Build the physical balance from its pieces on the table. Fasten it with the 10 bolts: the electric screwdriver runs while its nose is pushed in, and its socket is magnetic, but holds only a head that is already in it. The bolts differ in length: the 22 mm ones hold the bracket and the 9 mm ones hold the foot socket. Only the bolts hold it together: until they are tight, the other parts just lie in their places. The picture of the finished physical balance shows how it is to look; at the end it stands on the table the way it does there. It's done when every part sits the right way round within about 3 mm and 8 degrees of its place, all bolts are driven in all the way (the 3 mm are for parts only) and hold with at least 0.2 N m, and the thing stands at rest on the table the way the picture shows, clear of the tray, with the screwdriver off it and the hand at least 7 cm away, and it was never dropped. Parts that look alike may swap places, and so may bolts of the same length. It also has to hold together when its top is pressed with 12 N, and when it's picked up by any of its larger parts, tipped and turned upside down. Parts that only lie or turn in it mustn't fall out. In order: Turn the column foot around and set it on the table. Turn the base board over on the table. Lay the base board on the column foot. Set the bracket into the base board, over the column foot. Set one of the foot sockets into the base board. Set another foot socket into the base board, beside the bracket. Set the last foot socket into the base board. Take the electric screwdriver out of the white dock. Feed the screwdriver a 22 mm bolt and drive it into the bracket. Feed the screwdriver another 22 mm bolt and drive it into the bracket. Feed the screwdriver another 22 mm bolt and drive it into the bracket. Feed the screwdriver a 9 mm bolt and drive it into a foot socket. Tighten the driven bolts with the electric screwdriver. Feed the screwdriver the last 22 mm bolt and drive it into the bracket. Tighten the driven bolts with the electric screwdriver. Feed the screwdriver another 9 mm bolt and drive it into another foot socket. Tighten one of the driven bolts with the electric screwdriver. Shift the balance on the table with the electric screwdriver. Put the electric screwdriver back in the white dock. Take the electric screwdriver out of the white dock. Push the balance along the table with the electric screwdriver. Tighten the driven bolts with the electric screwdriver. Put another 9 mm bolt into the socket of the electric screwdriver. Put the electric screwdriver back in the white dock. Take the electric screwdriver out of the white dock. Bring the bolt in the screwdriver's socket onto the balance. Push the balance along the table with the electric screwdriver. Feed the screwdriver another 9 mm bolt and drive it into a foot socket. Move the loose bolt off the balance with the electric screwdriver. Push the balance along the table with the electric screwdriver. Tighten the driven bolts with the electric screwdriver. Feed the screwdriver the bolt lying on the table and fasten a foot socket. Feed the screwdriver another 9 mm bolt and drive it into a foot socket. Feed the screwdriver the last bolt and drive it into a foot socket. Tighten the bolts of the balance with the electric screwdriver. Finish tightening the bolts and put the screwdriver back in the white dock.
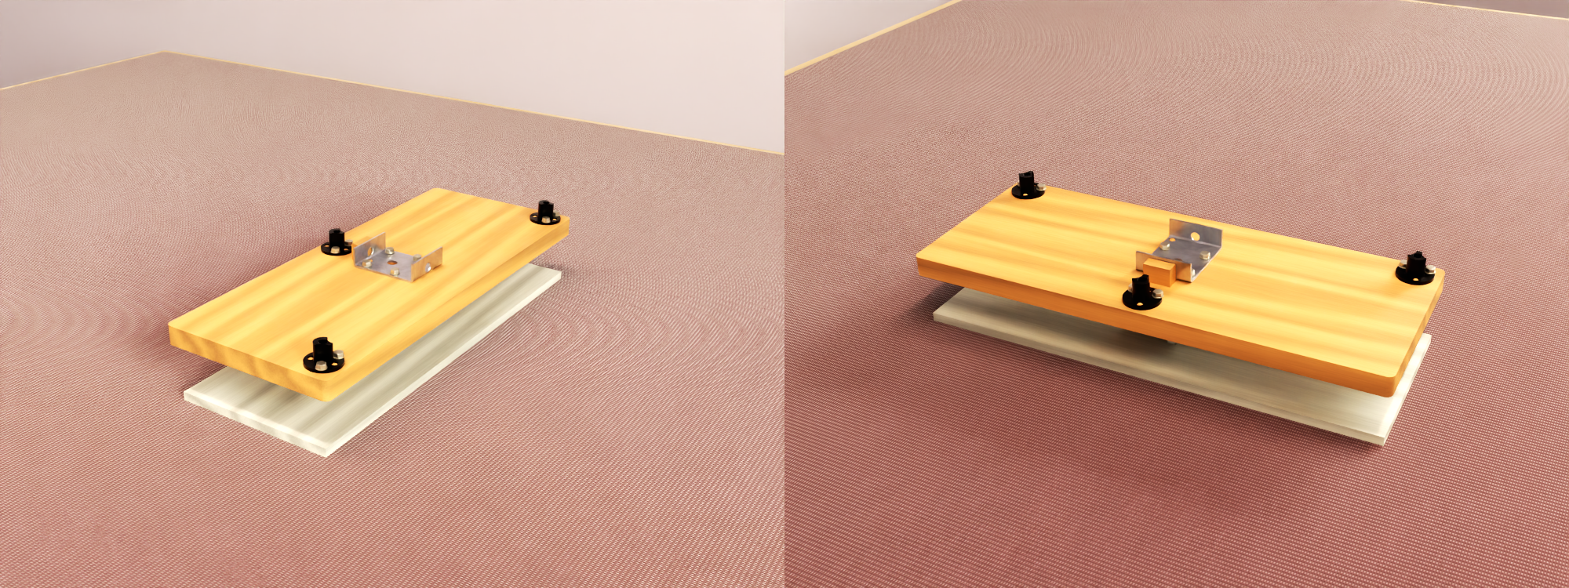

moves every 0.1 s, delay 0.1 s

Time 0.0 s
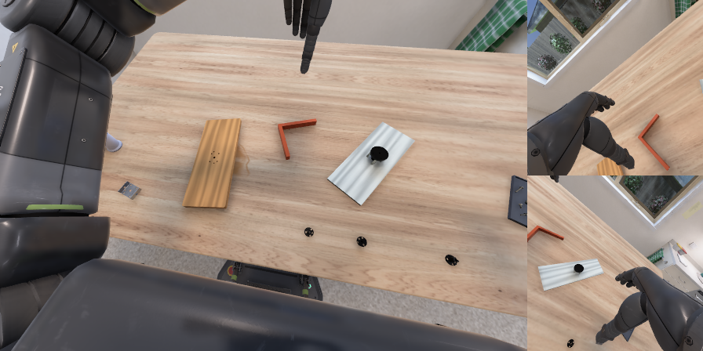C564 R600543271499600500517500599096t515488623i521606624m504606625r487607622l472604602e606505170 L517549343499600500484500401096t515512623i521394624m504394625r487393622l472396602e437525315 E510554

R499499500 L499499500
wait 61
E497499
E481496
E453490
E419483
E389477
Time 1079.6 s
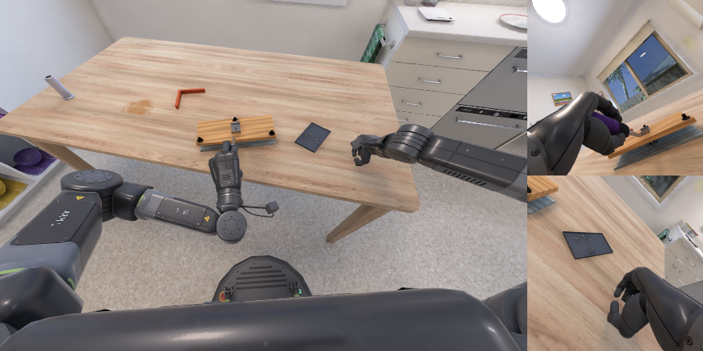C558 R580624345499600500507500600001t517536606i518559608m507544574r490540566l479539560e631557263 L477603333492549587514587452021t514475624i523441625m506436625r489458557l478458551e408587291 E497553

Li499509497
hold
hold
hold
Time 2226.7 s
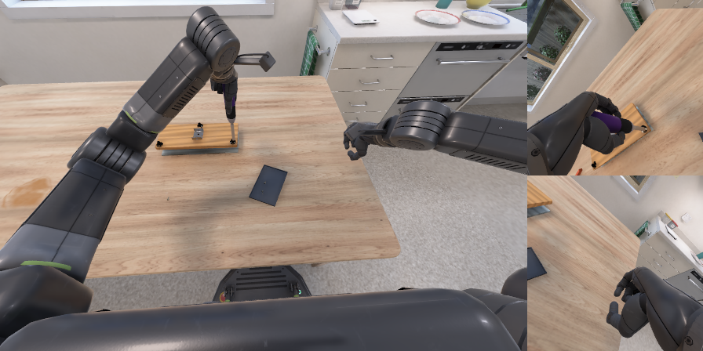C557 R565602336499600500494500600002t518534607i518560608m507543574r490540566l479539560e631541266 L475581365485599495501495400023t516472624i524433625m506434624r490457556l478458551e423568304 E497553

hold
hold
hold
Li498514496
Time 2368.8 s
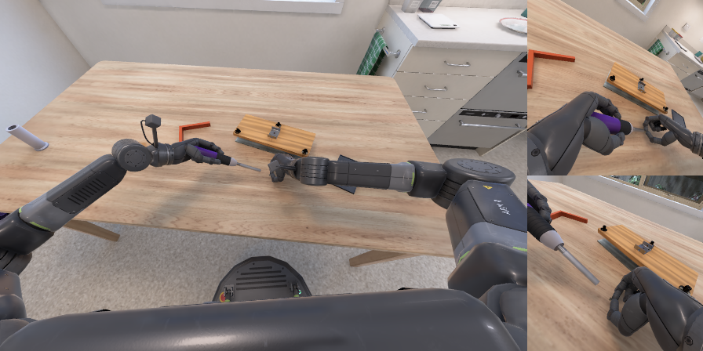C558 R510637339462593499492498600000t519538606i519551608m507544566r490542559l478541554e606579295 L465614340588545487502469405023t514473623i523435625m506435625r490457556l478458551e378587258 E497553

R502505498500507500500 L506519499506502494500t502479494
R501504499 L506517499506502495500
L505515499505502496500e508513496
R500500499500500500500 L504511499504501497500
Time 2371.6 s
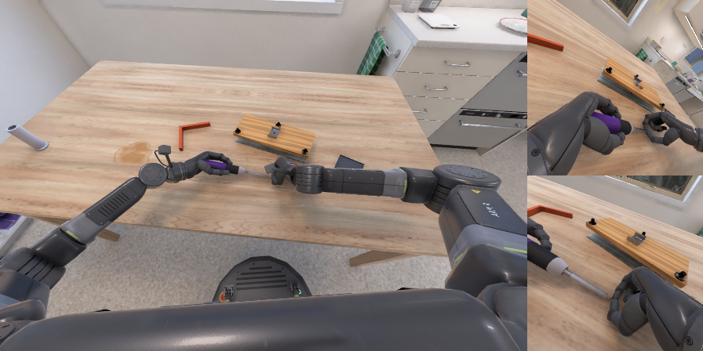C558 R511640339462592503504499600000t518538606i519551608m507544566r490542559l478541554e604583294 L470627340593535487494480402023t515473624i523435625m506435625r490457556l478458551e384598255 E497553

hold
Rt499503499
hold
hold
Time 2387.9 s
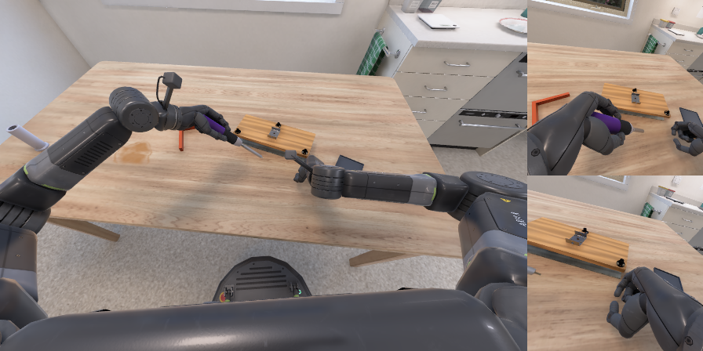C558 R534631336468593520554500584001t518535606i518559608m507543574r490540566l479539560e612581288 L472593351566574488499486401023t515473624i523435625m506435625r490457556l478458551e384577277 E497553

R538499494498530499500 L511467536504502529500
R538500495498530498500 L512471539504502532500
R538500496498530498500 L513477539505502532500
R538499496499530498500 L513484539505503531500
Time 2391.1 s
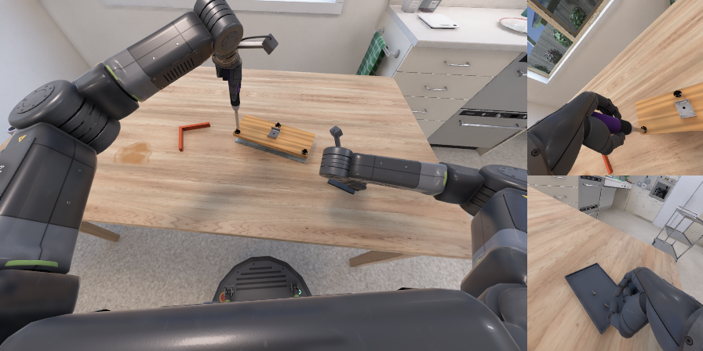C558 R573631333503595531600498496001t518535606i518559608m507543574r490540566l479539560e615575287 L479581380489599497500497400023t515473624i524435625m506435625r490457556l478458551e422549309 E497553

hold
hold
hold
hold
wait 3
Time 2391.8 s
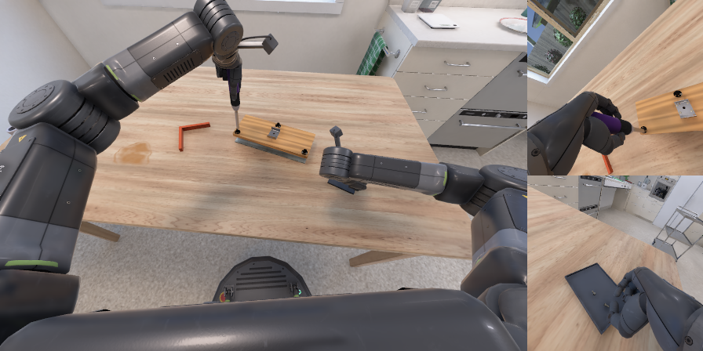C558 R573631333503595531600498496001t518535606i518559608m507543574r490540566l479539560e615575287 L479581380489599497500497400023t515473624i524435625m506435625r490457556l478458551e422549309 E497553

hold
hold
hold
hold
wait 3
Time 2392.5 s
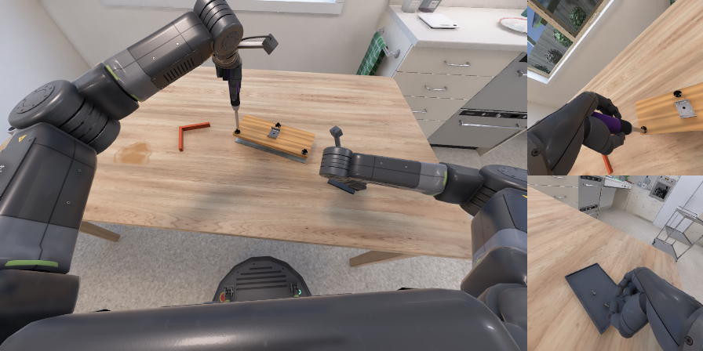C558 R573631333503595531600498496001t518535606i518559608m507543574r490540566l479539560e615575287 L479581380489599497500497400023t515473624i524435625m506435625r490457556l478458551e422549309 E497553

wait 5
Lt502479494
hold
hold
Lt502479493
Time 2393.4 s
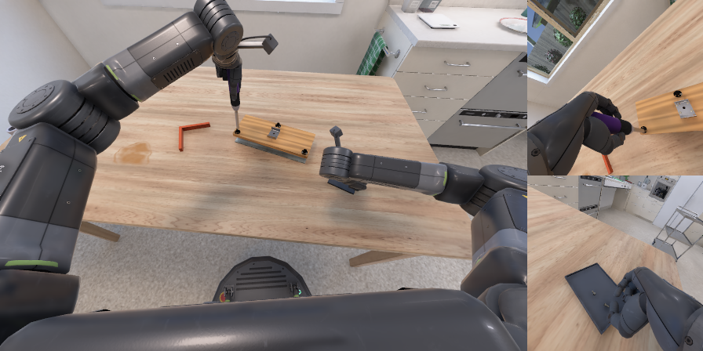C558 R573631333503595531600498496001t518535606i518559608m507543574r490540566l479539560e615575287 L479581380489599497500497400023t515473624i524435625m506435625r490457556l478458551e422549309 E497553

hold
hold
hold
hold
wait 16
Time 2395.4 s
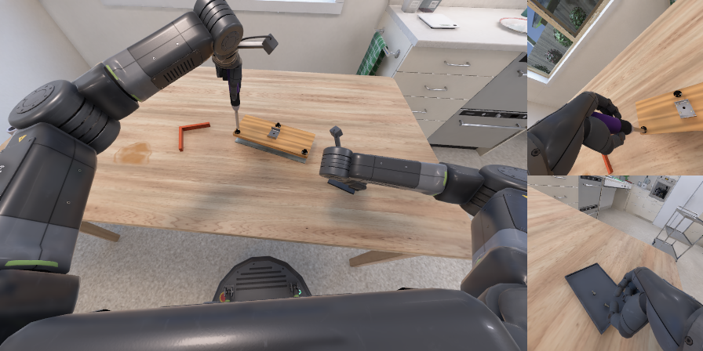C558 R573631333503595531600498496001t518535606i518559608m507543574r490540566l479539560e615575287 L479581380489599497500497400023t515473624i524435625m506435625r490457556l478458551e422549309 E497553

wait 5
Lt501479493
hold
hold
hold
L499499499
L499501499
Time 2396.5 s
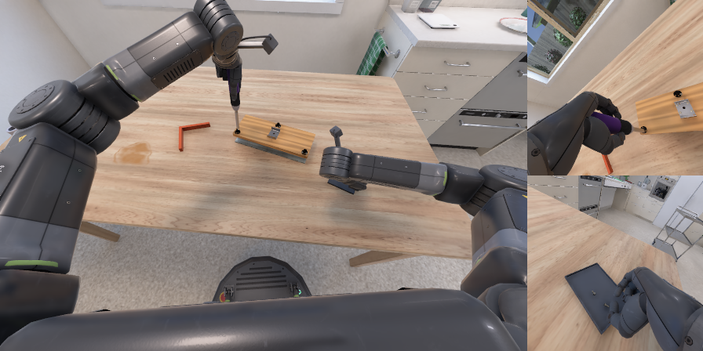C558 R573631333503595531600498496001t518535606i518559608m507543574r490540566l479539560e615575287 L479581380489599497500497400023t515473624i524435625m506435625r490457556l478458551e422549309 E497553

L499503499
L499504500
L499504500
L499505500
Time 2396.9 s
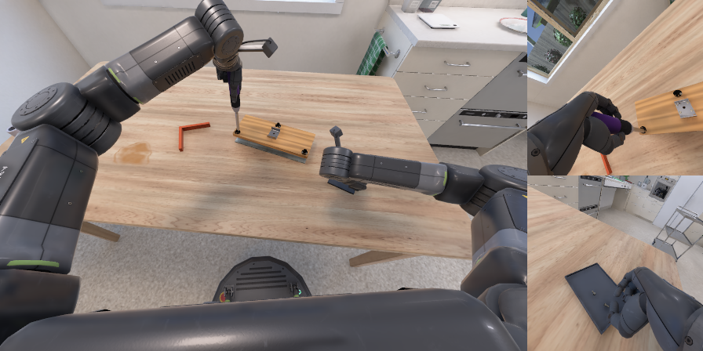C558 R573631333503595531600498496001t518535606i518559608m507543574r490540566l479539560e615575287 L479583381489599497500497400023t515473624i524435625m506435625r490457556l478458551e422550309 E497553

L499504499
L498503499
hold
L499499499
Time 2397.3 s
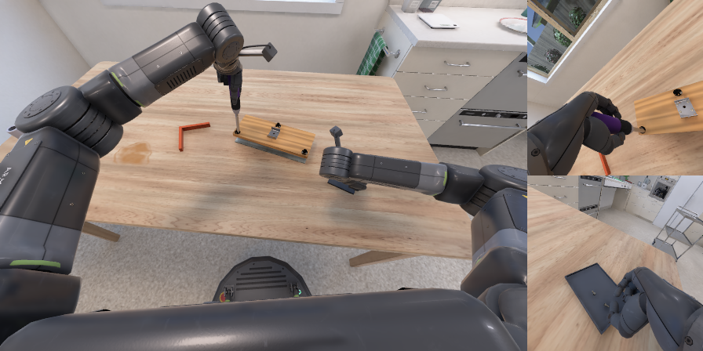C558 R573631333503595531600498496001t518535606i518559608m507543574r490540566l479539560e615575287 L479586381489599497500497400023t515473624i524435625m506435625r490457556l478458551e422552309 E497553

hold
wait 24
L499499498
hold
L499500498
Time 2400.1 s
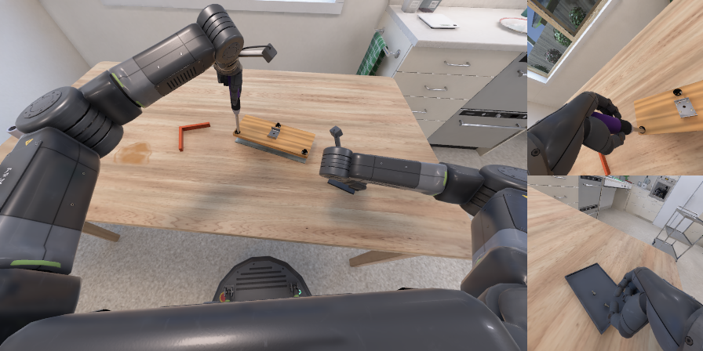C558 R573631333503595531600498496001t518535606i518559608m507543574r490540566l479539560e615575287 L479586381489599497500497400023t515473624i524435625m506435625r490457556l478458551e422552309 E497553

L499500499
L499501499
hold
L499499499
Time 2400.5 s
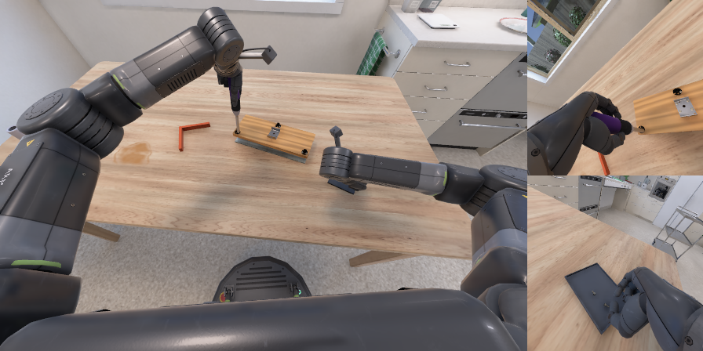C558 R573631333503595531600498496001t518535606i518559608m507543574r490540566l479539560e615575287 L479587381489599497500497400023t515473624i524435625m506435625r490457556l478458551e422552309 E497553

hold
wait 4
L499499499
L499500499
L499501499
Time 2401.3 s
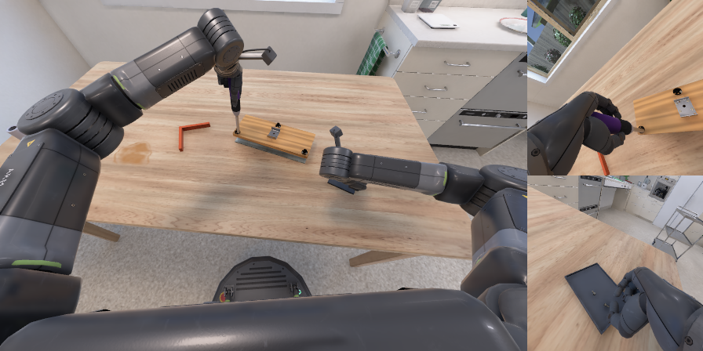C558 R573631333503595531600498496001t518535606i518559608m507543574r490540566l479539560e615575287 L479587381489599497500497400023t515473624i524435625m506435625r490457556l478458551e422553309 E497553

L499501499
hold
L499501499
hold
L499501499
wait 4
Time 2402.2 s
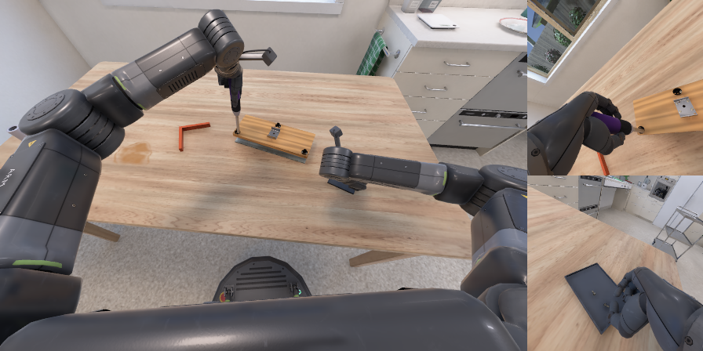C558 R573632333503595531600498496001t518535606i518559608m507543574r490540566l479539560e614575288 L479588381489599497500497400023t515473624i524435625m506435625r490457556l478458551e422553309 E497553

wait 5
Lt502479493
hold
hold
hold
Lm501509496
hold
hold
Li498511497
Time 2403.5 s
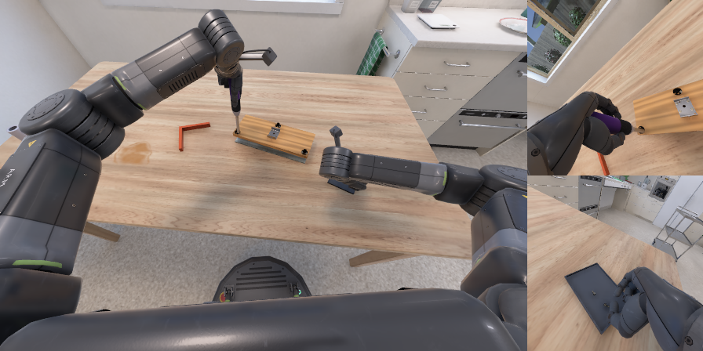C558 R573631333503595531600498496001t518535606i518559608m507543574r490540566l479539560e615575288 L479588381489599497500497400023t515473624i524435624m507435625r490457556l478458551e422553309 E497553

Lm499509497
hold
hold
hold
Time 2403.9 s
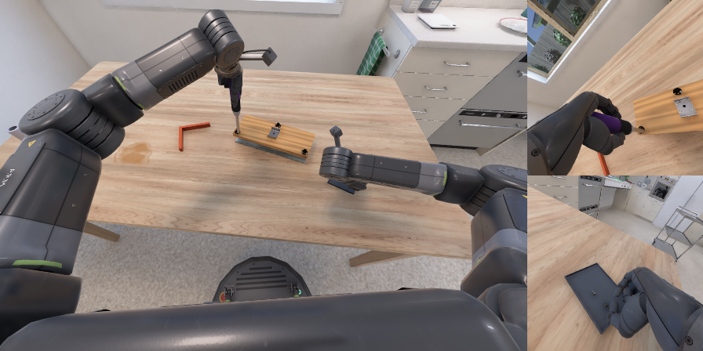C558 R573631333503595531600498496001t518535606i518559608m507543574r490540566l479539560e615575288 L479588381489599497500497400023t515473624i523435625m507435625r490457556l478458551e422553309 E497553

hold
L499502499t503473490i498514495m500512495
L499505498t503471489i498515495
L499508498m499513495
L498508498t504471489
L498508498
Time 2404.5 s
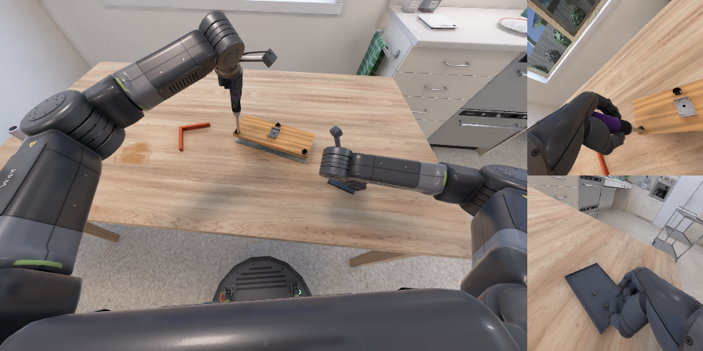C558 R573631333503595531600498496001t518535606i518559608m507543574r490540566l479539560e614575288 L479588381489599498500498400023t515473623i523435625m507435625r490457556l478458551e422553309 E497553

hold
L498506499
hold
hold
